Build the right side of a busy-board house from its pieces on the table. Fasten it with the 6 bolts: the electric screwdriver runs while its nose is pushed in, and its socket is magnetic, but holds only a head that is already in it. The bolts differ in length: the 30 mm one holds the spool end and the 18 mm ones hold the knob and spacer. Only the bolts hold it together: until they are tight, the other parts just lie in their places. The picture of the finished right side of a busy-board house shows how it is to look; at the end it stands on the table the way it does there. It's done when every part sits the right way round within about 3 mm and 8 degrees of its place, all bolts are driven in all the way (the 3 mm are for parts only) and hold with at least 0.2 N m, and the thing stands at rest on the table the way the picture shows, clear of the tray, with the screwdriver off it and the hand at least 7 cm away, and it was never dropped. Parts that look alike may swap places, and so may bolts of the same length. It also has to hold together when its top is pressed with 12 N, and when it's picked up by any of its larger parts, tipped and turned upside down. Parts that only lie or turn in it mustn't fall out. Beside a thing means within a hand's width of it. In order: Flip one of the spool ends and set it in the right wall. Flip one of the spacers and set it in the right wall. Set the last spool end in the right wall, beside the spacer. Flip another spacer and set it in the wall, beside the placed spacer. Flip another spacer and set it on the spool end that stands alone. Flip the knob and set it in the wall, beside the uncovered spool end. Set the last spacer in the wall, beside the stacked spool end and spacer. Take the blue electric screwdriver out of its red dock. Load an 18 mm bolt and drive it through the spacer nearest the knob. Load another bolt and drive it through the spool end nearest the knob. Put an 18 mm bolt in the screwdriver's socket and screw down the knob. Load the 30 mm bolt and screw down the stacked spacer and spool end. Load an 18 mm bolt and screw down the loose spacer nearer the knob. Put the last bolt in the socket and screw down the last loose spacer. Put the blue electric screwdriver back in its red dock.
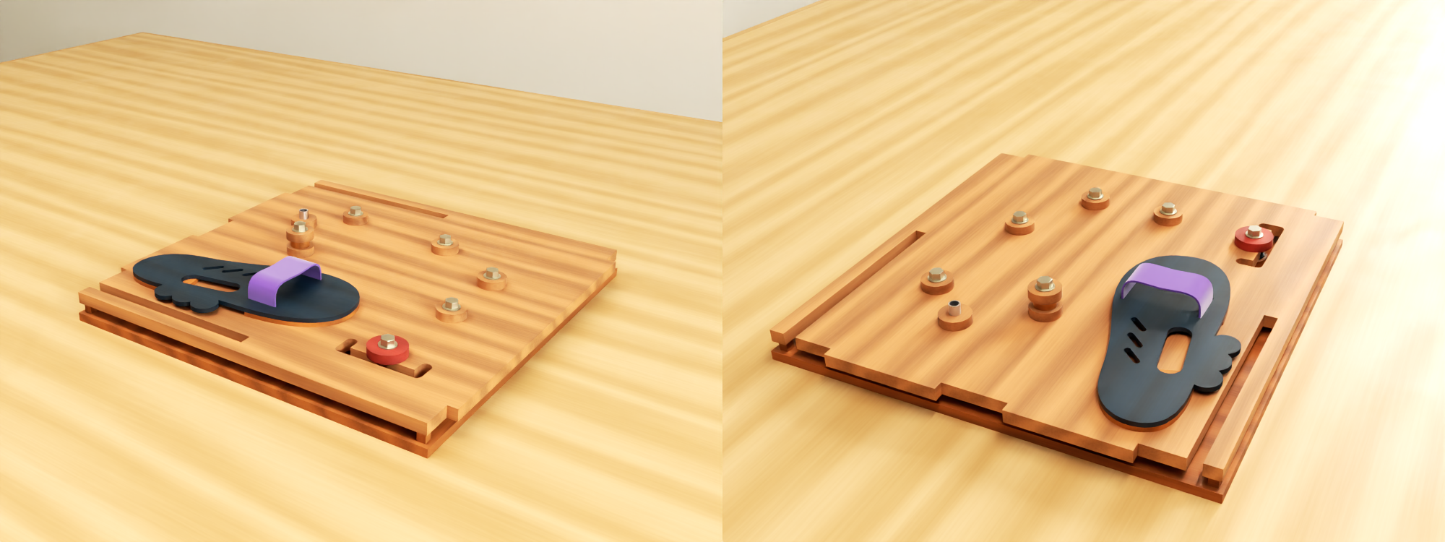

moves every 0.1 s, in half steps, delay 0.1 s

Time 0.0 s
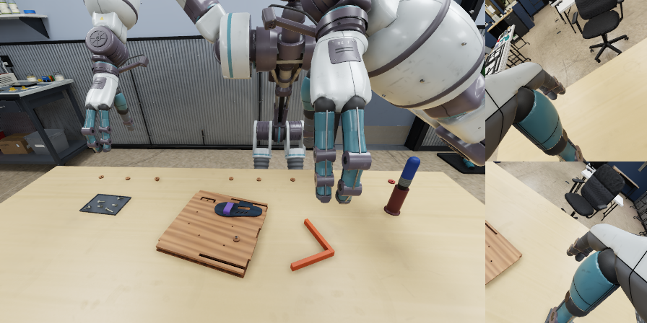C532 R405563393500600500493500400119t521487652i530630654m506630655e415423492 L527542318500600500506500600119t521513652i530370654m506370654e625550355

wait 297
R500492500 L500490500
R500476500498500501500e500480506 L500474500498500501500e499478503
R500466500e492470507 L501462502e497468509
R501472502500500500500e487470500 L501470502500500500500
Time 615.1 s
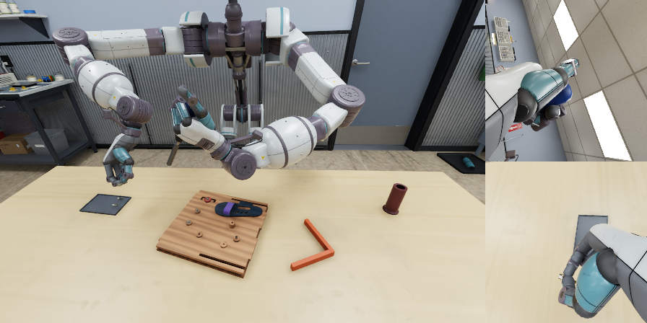C532 R400604387534568435415552509000t524549633i528567635m509556579e330508490 L457530382453427550549526583000t586383598i531458588m507458572e585560439

R529494492478472502500e495492508
R529490490478470504500
R529492490478470504500e495500510
R529488490478472502500
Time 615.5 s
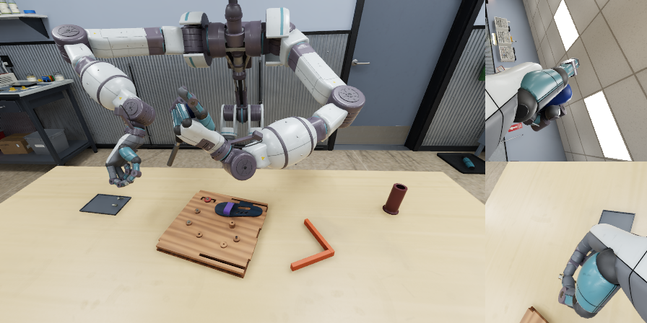C532 R407602385547558434415549482000t524549633i528567635m509556579e330507491 L457531382453427550549526584000t586383598i531458588m507458572e585561439

R527492492478472502500t500503499e495504510
R527496492478470504500
R529488486478470504500
R529488486478472502500
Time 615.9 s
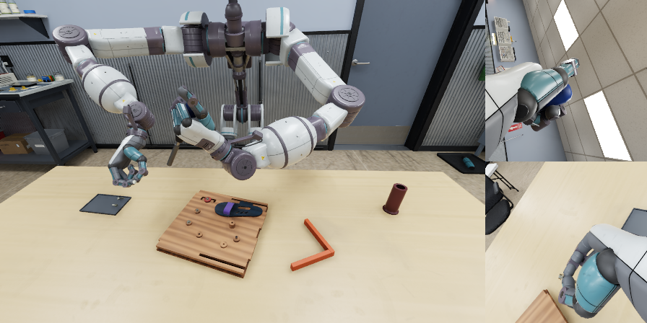C532 R414599383560550438420542456000t524549633i528567635m509556579e329508493 L457531382453427550549526584000t586383598i531458588m507458572e585561438

R529492488478472502500
R529492488478470502500
R527492486478470502500
R529492486478470502500
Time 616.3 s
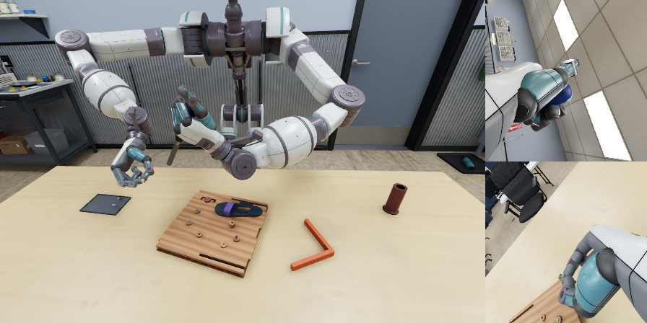C532 R422597380573542446432532434000t524549633i528567635m509556579e328513494 L457531382453427550549526584000t586383598i531458588m507458572e585561439

R529490486476472502500
R529492486476472502500
R529492486478472502500e502532500
R531490486478470502500e506528496
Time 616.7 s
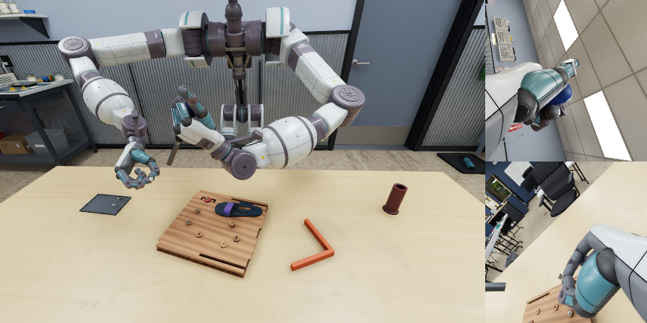C532 R429595378583536457448518416000t524549633i528567635m509556579e328519494 L457531382453427550549526584000t586383598i531458588m507458572e585561438

R531490486478470502500
R529490486478472502500
R525492488480474501500
R523486488482478501500e505560510
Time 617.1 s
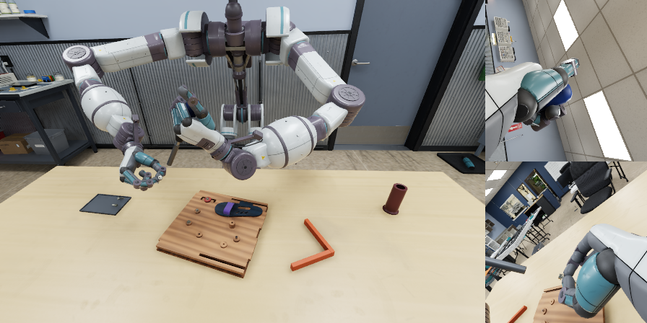C532 R436593376590533471468503405000t524549633i528567635m509556579e330529495 L457531382453427550549526584000t586383598i531458588m507458572e585561439

R525472488488484501500
R527460492492490499500
R526456494
R518470499
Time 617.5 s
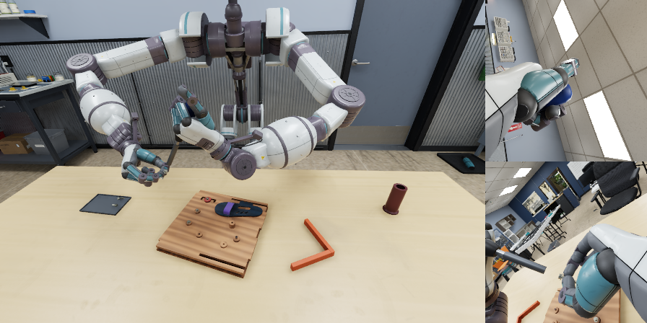C532 R442586374592531476476497403000t524549633i528567635m509556579e330532494 L457531382453427550549526584000t586383598i531458588m507458572e586561438

R510482499
R502494500500500500500
hold
hold
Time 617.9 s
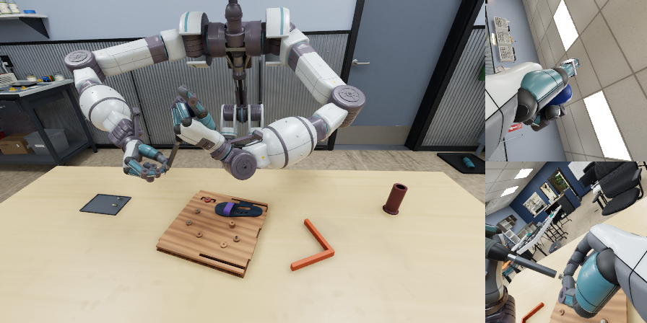C532 R443583374592531476476497403000t524549633i528567635m509556579e331530493 L457531382453427550549526584000t586383598i531458588m507458572e586561438

hold
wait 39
Rt501505498i502492495m500499501
R502496502t501510496i502488492
R504494502t502513494i503486490
